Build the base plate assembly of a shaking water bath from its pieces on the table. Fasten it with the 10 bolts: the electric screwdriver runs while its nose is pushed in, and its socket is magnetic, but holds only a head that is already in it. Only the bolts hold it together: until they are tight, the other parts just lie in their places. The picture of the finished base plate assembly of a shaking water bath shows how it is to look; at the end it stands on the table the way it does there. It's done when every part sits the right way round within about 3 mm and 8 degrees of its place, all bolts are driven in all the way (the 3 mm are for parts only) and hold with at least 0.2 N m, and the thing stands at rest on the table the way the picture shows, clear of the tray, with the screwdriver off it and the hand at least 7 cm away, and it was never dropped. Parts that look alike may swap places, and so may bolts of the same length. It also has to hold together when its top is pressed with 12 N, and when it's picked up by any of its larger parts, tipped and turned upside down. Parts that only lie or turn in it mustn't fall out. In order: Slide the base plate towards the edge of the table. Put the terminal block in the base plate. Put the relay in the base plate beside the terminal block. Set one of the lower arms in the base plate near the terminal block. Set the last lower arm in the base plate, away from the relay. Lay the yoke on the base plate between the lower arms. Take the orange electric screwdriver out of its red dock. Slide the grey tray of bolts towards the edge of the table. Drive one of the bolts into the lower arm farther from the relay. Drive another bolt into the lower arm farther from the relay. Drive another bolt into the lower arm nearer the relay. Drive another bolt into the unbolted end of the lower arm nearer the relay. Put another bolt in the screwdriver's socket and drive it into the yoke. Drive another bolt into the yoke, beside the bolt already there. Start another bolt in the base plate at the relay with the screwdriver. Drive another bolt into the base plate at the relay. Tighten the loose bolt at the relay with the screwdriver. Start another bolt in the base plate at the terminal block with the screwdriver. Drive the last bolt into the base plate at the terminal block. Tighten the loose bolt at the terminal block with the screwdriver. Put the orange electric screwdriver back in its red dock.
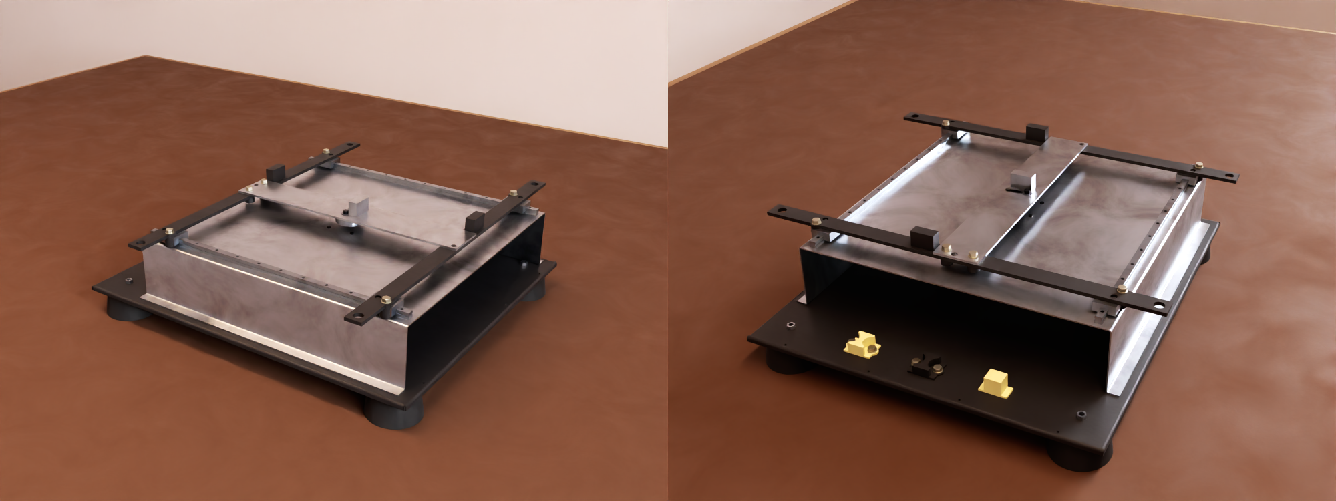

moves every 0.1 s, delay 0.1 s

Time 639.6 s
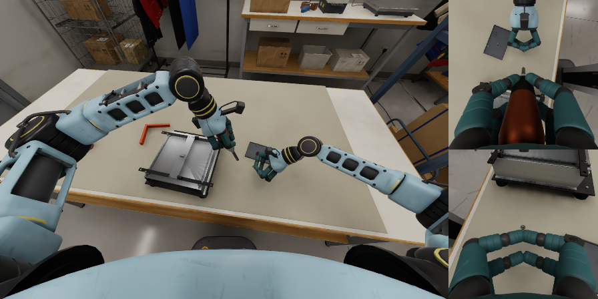C556 R531643318428570500500500600000t519496608i519504608m481506609r481494609e615583259 L503597319539592500499500400007t521510628i519488630m481497629r481507630e412566295 E500555

R490500498501500518500t500503498i500495497m500493496r500507496 L514514497500500497500
R491499499501500517500 L509513498
R491499499501500515500t500502499i500498498m500495497r500505497 L505511498
R493498499500500511500 L502508499
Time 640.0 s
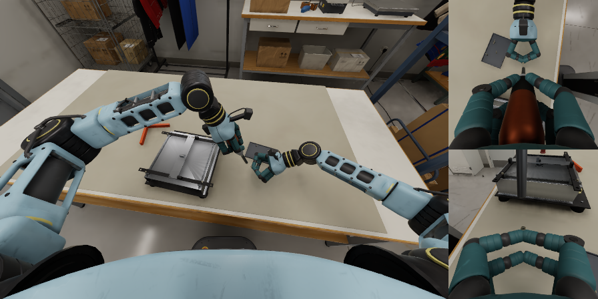C556 R528642318415553500501500600000t519496608i519504608m481506609r481494609e613588256 L509602318543590499499500400006t521510628i519488630m481497629r481507630e415569296 E500555

R494497499500500507500 L501504499
R496497499500500504500i500497498
R497497498
R498498498
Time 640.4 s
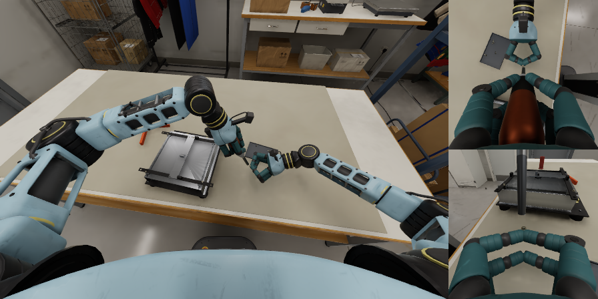C556 R526642318410543501501500600000t519496608i519504608m481506609r481494609e612591255 L511605318543590499499500400006t521510628i519488630m481497629r481507630e415571296 E500555

R498498499
hold
hold
hold
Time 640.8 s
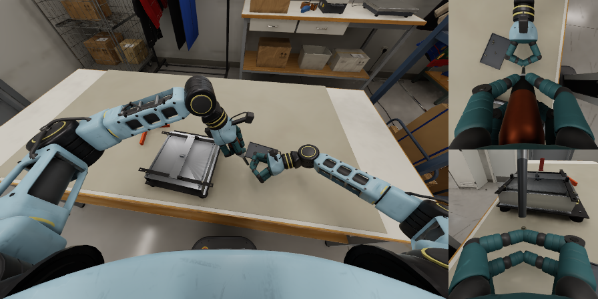C556 R525641318410543500501500600000t519496608i519504608m481506609r481494609e612591256 L511605318543590499499500400006t521510628i519488630m481497629r481507630e415571296 E500555

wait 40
R498498498499501501500
R497496497
R497495496499501501500
R497494497
R497494499
